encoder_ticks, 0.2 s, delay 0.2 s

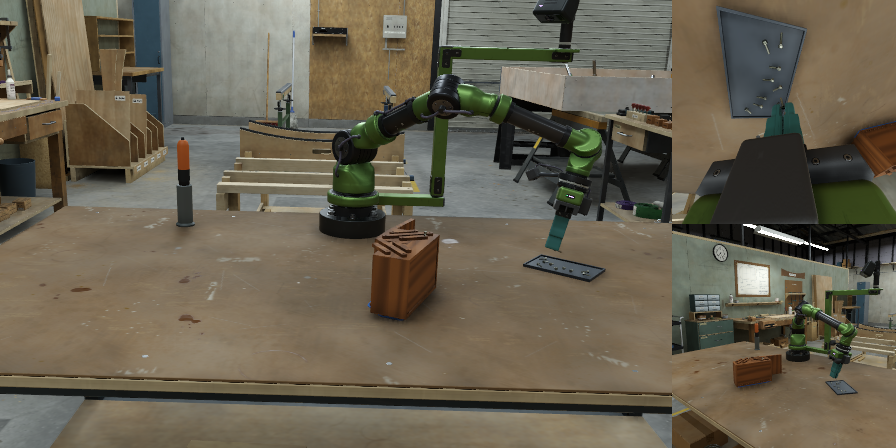R joints -40 59 45 67 -79 99 -17, 276 430 60, 12 -25 -96, 94 -28 19, 6. Camera 1688 -30 473, -97 -1 -26, -1 100 3
1597,2717,2559,2810,1147,3180,1849,6

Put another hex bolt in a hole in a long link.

1582,2676,2426,2797,1035,3388,1369,0
